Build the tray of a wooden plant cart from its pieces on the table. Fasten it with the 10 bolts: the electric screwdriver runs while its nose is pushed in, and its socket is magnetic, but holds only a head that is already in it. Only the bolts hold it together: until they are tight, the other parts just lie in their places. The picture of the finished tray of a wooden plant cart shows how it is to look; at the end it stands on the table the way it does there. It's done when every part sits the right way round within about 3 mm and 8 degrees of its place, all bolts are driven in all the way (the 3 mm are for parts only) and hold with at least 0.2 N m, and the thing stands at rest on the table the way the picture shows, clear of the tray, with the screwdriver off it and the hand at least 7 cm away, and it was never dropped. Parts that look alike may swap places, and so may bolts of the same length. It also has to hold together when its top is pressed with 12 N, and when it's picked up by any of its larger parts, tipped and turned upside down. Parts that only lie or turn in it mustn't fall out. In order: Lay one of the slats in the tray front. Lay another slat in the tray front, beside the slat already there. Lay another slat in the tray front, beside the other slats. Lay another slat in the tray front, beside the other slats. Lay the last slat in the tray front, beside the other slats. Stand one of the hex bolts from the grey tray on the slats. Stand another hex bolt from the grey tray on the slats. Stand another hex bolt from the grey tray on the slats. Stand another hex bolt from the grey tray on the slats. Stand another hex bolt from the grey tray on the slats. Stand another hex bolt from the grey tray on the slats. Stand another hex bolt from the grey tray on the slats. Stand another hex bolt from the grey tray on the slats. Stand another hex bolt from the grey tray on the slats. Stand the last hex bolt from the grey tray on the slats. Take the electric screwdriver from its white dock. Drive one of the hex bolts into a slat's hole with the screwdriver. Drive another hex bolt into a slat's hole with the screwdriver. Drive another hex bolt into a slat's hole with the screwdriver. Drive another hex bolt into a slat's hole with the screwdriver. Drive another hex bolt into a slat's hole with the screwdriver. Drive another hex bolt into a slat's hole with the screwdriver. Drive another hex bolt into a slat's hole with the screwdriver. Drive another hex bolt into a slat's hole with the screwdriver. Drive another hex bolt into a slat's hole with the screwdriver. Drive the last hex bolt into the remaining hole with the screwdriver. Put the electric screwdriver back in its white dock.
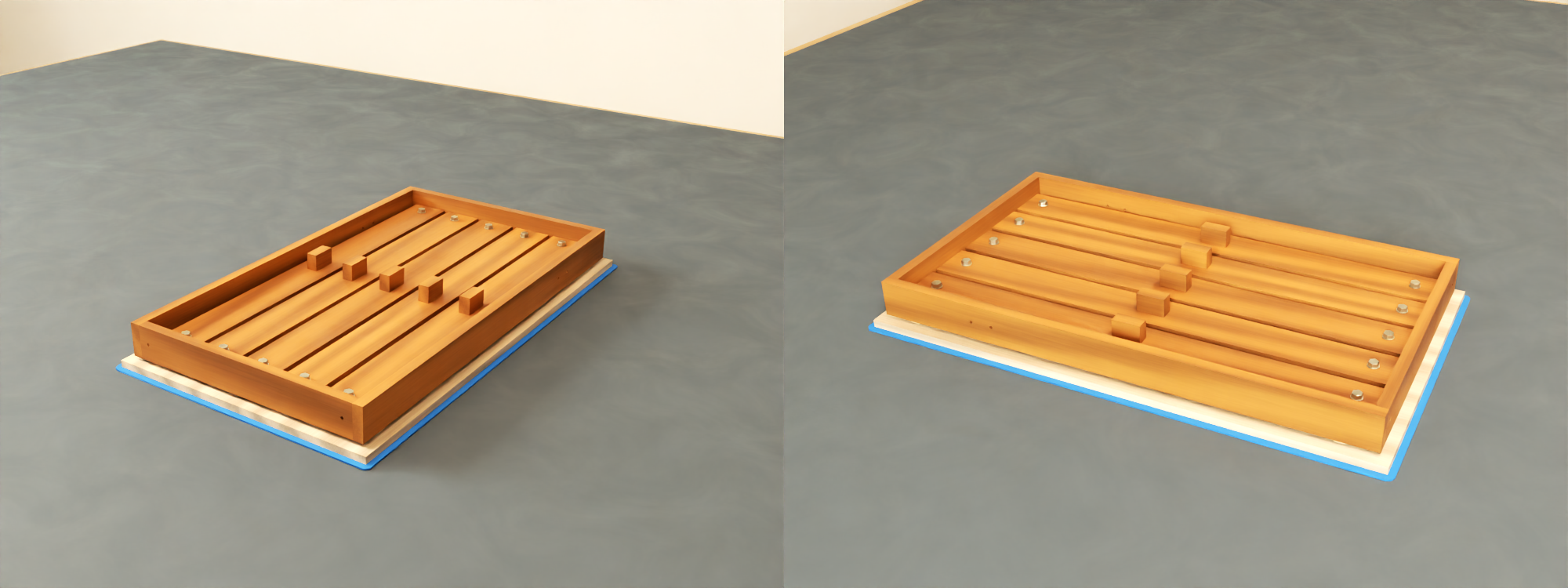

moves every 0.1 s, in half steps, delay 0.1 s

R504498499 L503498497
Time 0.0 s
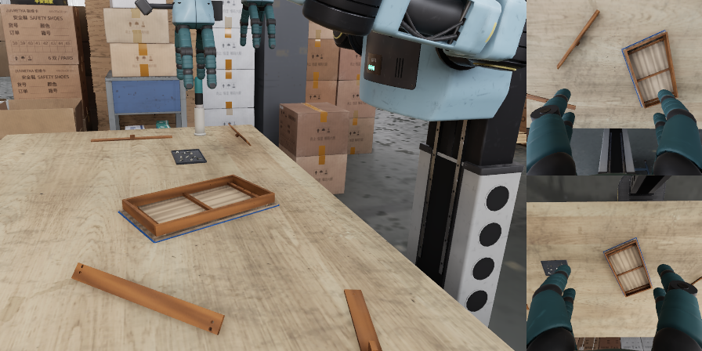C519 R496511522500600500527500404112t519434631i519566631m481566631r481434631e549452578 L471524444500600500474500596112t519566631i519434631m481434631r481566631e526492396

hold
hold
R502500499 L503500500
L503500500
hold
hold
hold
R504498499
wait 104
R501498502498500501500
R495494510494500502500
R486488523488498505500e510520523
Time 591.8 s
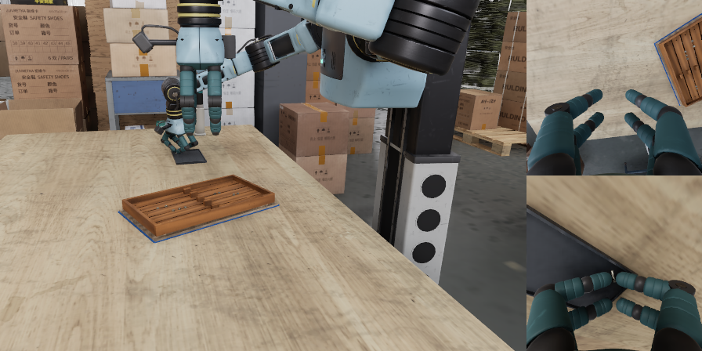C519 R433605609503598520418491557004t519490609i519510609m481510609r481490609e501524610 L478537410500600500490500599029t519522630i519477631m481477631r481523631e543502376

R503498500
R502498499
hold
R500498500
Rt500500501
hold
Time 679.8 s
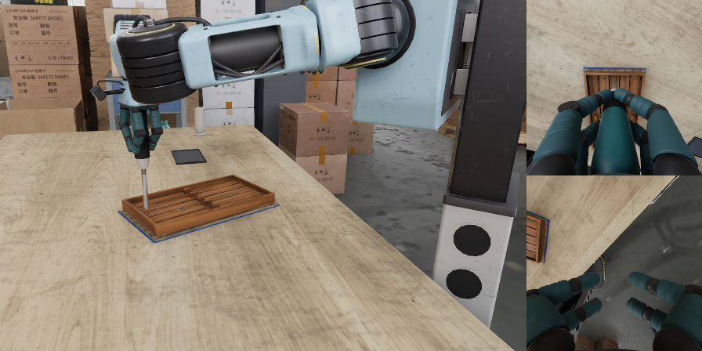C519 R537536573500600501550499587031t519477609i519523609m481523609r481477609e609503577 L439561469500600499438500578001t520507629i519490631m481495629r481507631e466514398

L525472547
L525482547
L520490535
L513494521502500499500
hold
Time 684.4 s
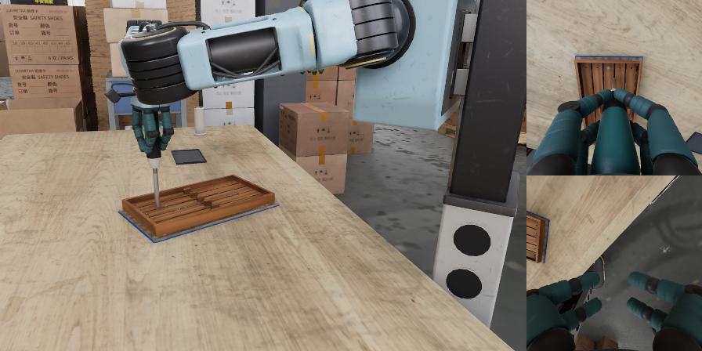C519 R537536574500600500550499587031t519477609i519523609m481523609r481477609e609503577 L442564477500600500438501578001t520507629i519490631m481495629r481507631e466516404

hold
L502498499
L503502497
L503504497
L503506497
L503504497
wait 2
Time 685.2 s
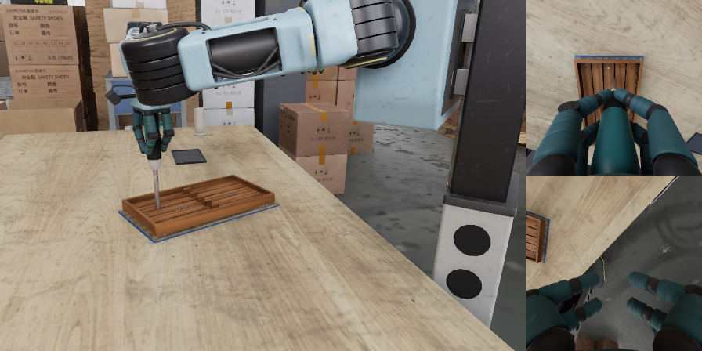C519 R537536574500600501550499587031t519477609i519523609m481523609r481477609e609503577 L443565477500600500438500578001t520507629i519490631m481495629r481507631e466516404

L502502499
hold
L502502499500500500500
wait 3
L500502497500508500500
L500502497500522500500
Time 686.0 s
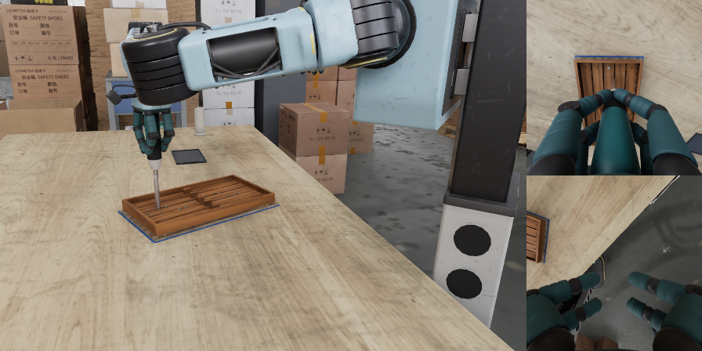C519 R537536574500600500550499587031t519477609i519523609m481523609r481477609e609503577 L443565477500600499438500578001t520507629i519490631m481495629r481507631e466516404

L499502496500544500500
L499502496500568500500
L499502496500586500500
L499502496500596500500
L500502497500594500500
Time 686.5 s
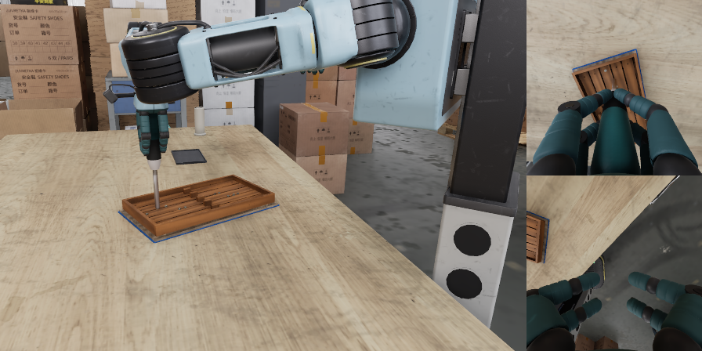C519 R537536574500600500550499587031t519477609i519523609m481523609r481477609e609503577 L442565477500600500470500595001t520507629i519490631m481495629r481507631e466515404

L500502497500582500500
L500500497500556500500
L500500497500522500500
L500500497500484500500
L502500496500446500500
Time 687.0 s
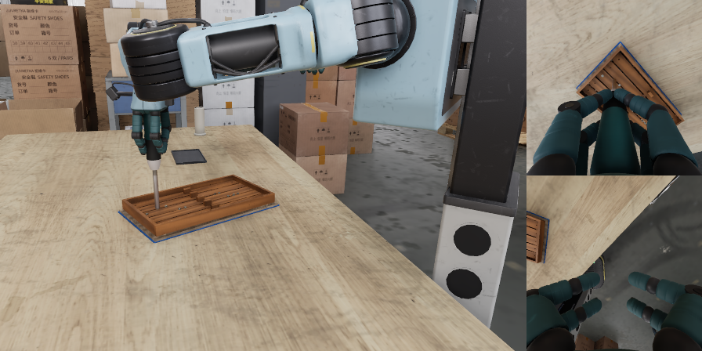C519 R537536574500600500550499587031t519477609i519523609m481523609r481477609e609503577 L442565477500600500510500599001t520507629i519490631m481495629r481507631e466515404

L503500497500420500500
L503500497500404500500
L503500497500404500500
L503500497500414500500
L502500499500434500500
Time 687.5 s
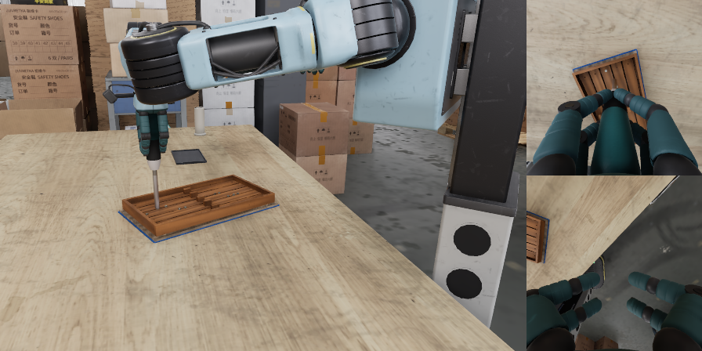C519 R537536574500600500550499587031t519477609i519523609m481523609r481477609e609503577 L442565477500600500458500591001t520507629i519490631m481495629r481507631e466516404

L502500499500458500500
hold
hold
hold
hold
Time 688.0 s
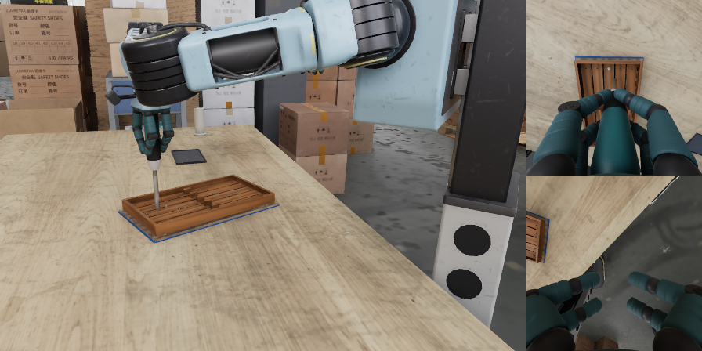C519 R537536574500600500550499587031t519477609i519523609m481523609r481477609e609503577 L442565477500600499438500578001t520507629i519490631m481495629r481507631e466516404

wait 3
L500498497
L502492496
L500484497
L499470498r500483491
L489460496
L473456494
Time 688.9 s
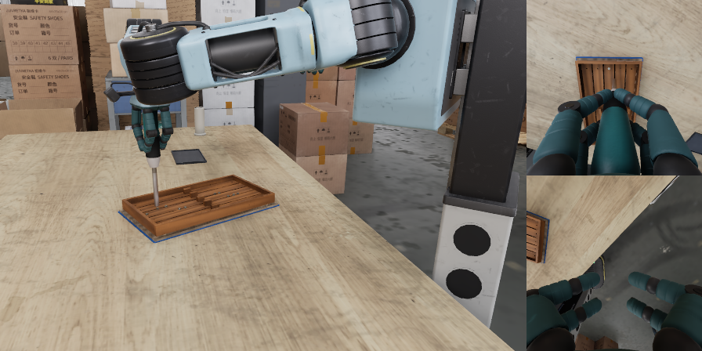C519 R536536574501600500549499587031t519477609i519523609m481523609r481477609e609503577 L442563477500600499438500578001t520507629i519490631m481495629r481507631e466516404

L460460490
L455474489
L462486490
hold
hold
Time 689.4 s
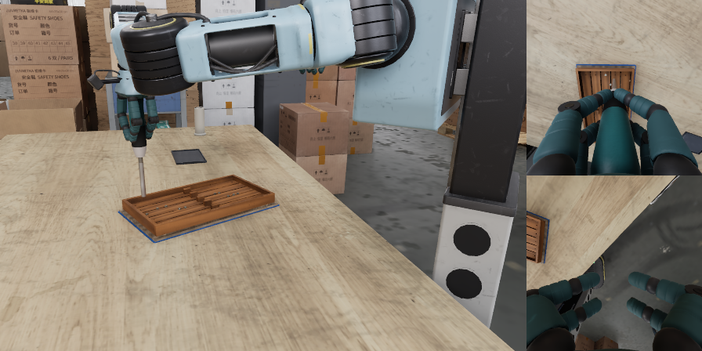C519 R536536574500600501550499587031t519477609i519523609m481523609r481477609e609503577 L435557476500600499438501578001t520507629i519490631m481495629r481507631e465512406

hold
L500496497
hold
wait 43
L506498500
L514498501
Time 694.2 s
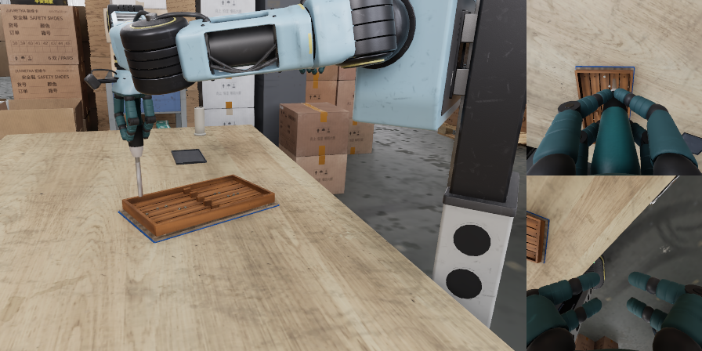C519 R537536574500600500550499587031t519477609i519523609m481523609r481477609e609503577 L434557476500600499438500578001t520507629i519490631m481495629r481507631e465512406

L527498503
L542496508
L550496512
L549496510
L538496507
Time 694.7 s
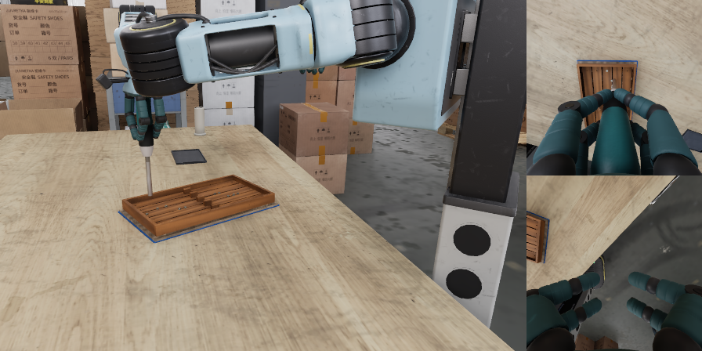C519 R537536573501600500550499587031t519477609i519523609m481523609r481477609e609503577 L440557477500600499438500578001t520507629i519490631m481495629r481507631e465513405

hold
hold
hold
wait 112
L497502497
L490510495
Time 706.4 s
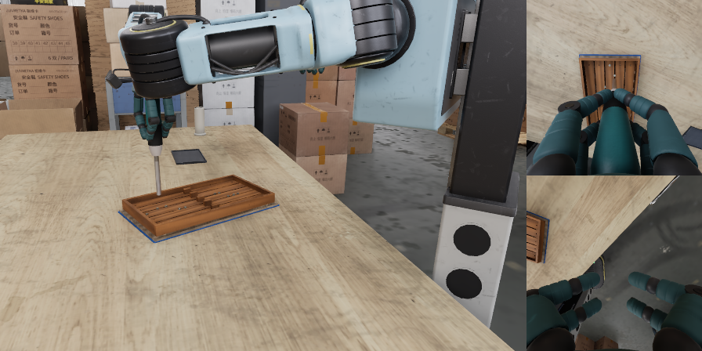C519 R537536574500600500550499587031t519477609i519523609m481523609r481477609e609503577 L443557478500600499438500578001t520507629i519490631m481495629r481507631e466513405

L490518495
L495524494
L499524496
L502522496
L502518499
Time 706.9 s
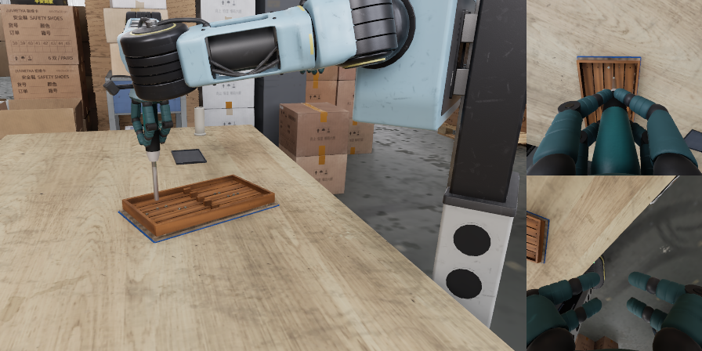C519 R536536574500600500550499587031t519477609i519523609m481523609r481477609e609503577 L442561477500600499438501578001t520507629i519490631m481495629r481507631e466515405

L502514499
L502512499
L502508499
L502506499
L502504499
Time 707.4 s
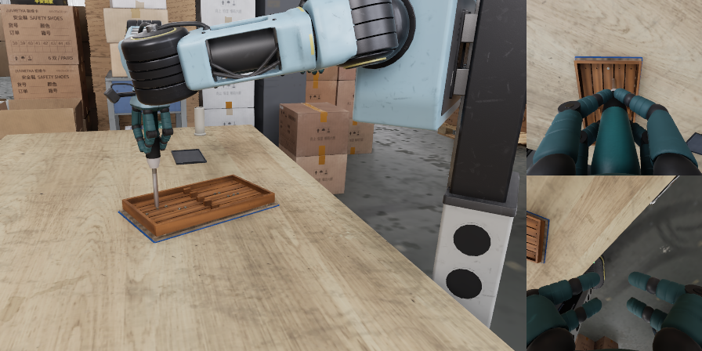C519 R537536574500600500550499587031t519477609i519523609m481523609r481477609e609503577 L442564477500600499438501578001t520507629i519490631m481495629r481507631e466516405

L500504497
hold
hold
hold
hold
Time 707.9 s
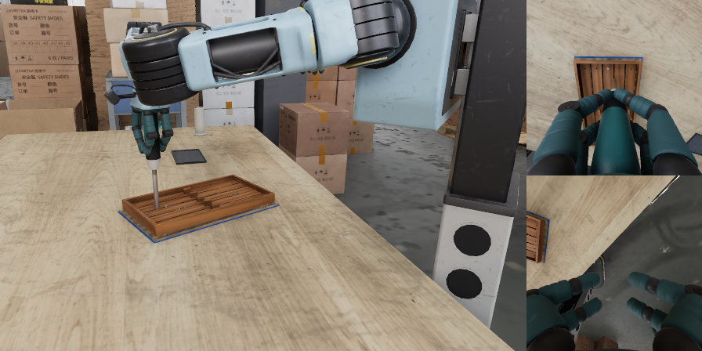C519 R537536574500600501550499587031t519477609i519523609m481523609r481477609e609503577 L442565477500600499438500578001t520507629i519490631m481495629r481507631e466516405

hold
hold
hold
hold
hold
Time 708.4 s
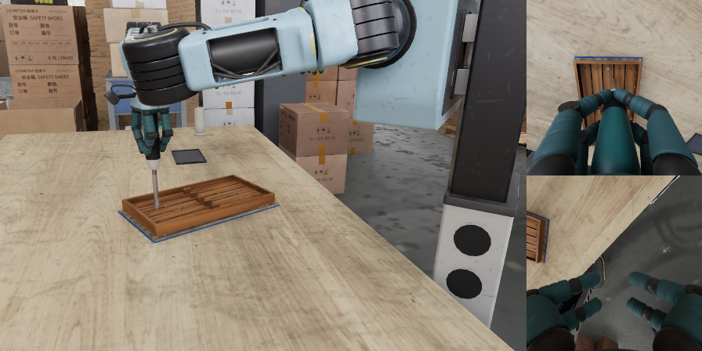C519 R537536574500600500550499587031t519477609i519523609m481523609r481477609e609503577 L442565477500600499438500578001t520507629i519490631m481495629r481507631e466516405

L503502497501504502500
L503502497501518502500
L503502497500538500500
L503502497500562500500
L502502499500582500500
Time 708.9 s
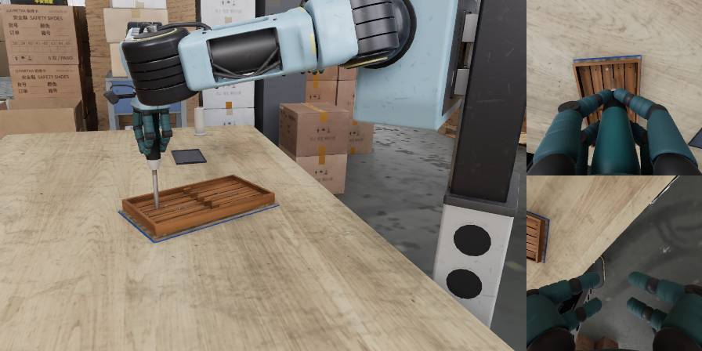C519 R537536574500600500549499587031t519477609i519523609m481523609r481477609e609503577 L442565477499600500444500583000t520507629i519490631m481495629r481507631e466516404

L502502499500596500500
L500502497500598500500
L502502496500586500500
L502502496500564500500
L503500497500528500500
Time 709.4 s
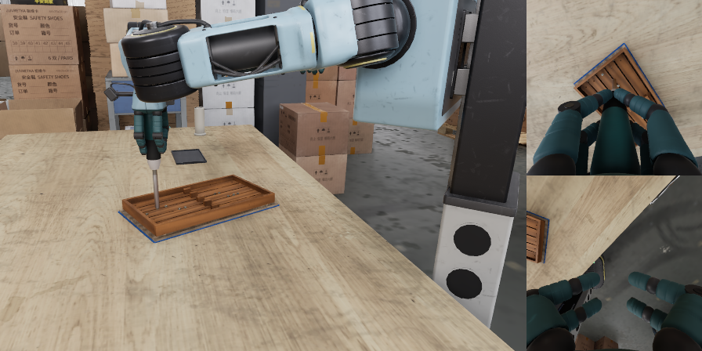C519 R537536574500600500550499587031t519477609i519523609m481523609r481477609e609503577 L442565477500600500498500600000t520507629i519490631m481495629r481507631e466515404

L502500499500492500500
L502502499500452500500
L502502499500424500500
L502502499500406500500
L500502497500402500500
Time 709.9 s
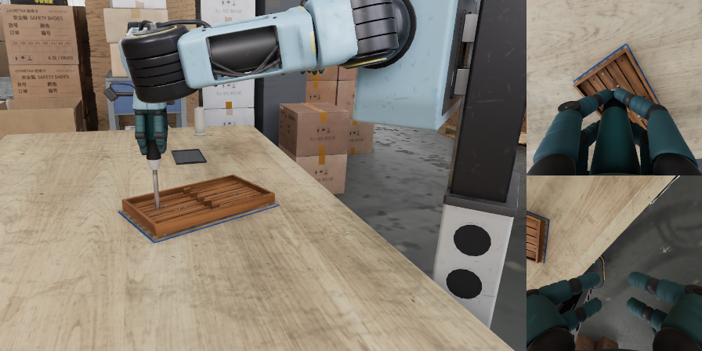C519 R537536574500600500549499587031t519477609i519523609m481523609r481477609e609503577 L442565477500600500486500599000t520507629i519490631m481495629r481507631e466515404

L500502497500410500500
L500502497500426500500
L502500499500452500500
hold
hold
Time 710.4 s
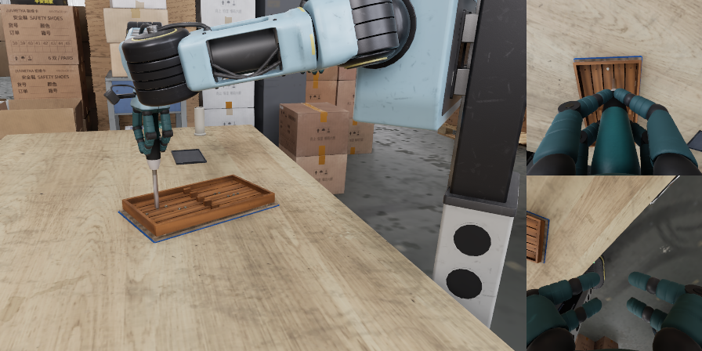C519 R537536574500600500550499587031t519477609i519523609m481523609r481477609e609503577 L442565477500600499440500580000t520507629i519490631m481495629r481507631e466516405

hold
hold
hold
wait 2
L500502497501506502500
L500502497501520502500
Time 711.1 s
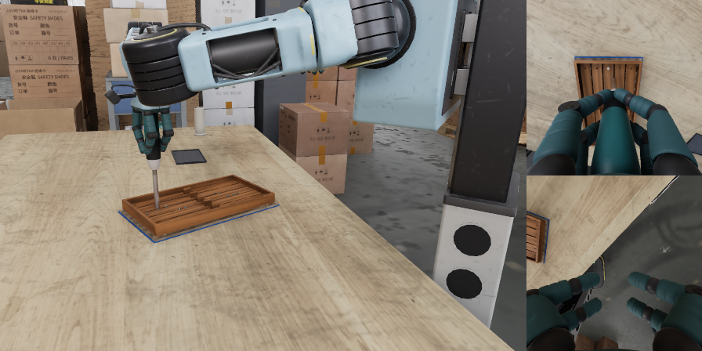C519 R537536574500600500550499587031t519477609i519523609m481523609r481477609e609503577 L442565478500600499438500578000t520507629i519490631m481495629r481507631e466516405

L502502496502542499500
L500502497502568499500
L500502497500586500500
L502502499500598500500
L502502499500596500500
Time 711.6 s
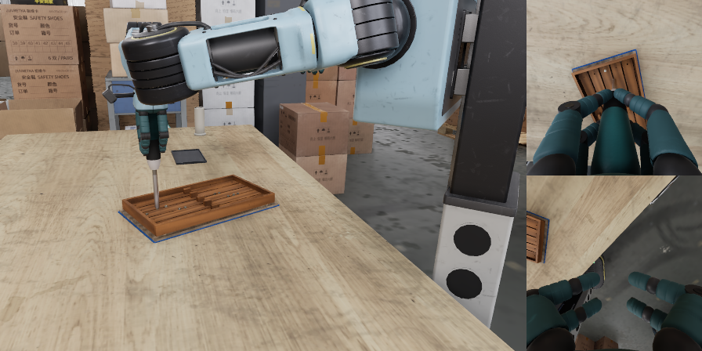C519 R537536574500600500550499587031t519477609i519523609m481523609r481477609e609503577 L442565477500600500469500595000t520507629i519490631m481495629r481507631e466516404

L502502499500582500500
L500502497500556500500
L500500497500522500500
L500500497500484500500
L500500497501446502500
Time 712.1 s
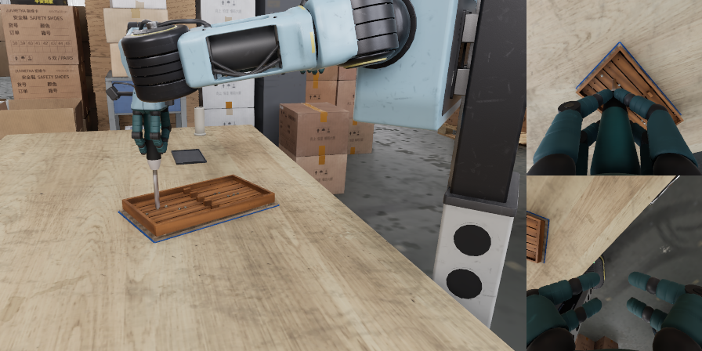C519 R537536574500600500550499587031t519477609i519523609m481523609r481477609e609503577 L442565477500600500510500599000t520507629i519490631m481495629r481507631e466515404

L502502499501420502500i500518491
L502502499501404502500
L502502499500404500500
L502500499502412499500
L502500499502430499500
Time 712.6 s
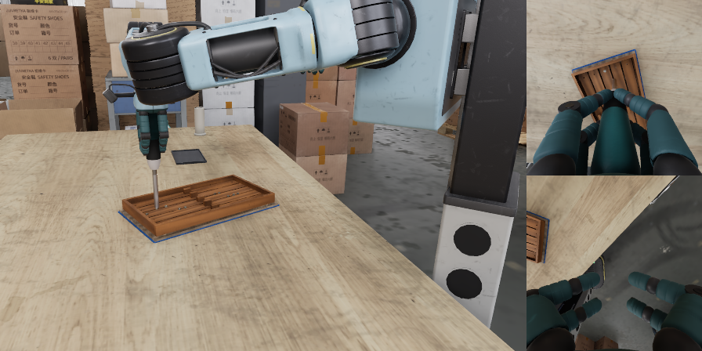C519 R537536574500600500550499587031t519477609i519523609m481523609r481477609e609503577 L442565477499600500459500591000t520507629i519490631m481495629r481507631e466516404

L500502497500456500500
hold
hold
hold
hold
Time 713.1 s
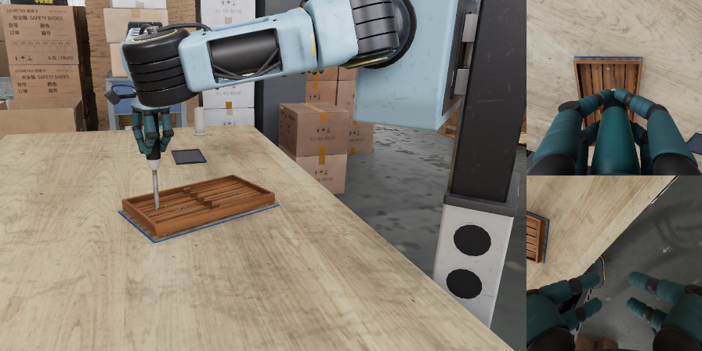C519 R537536574500600500550499587031t519477609i519523609m481523609r481477609e609503577 L442565477499600500438500578000t520507629i519490631m481495629r481507631e466516405

hold
hold
hold
L503500497500508500500
L502500496500524500500
L502500496500548500500
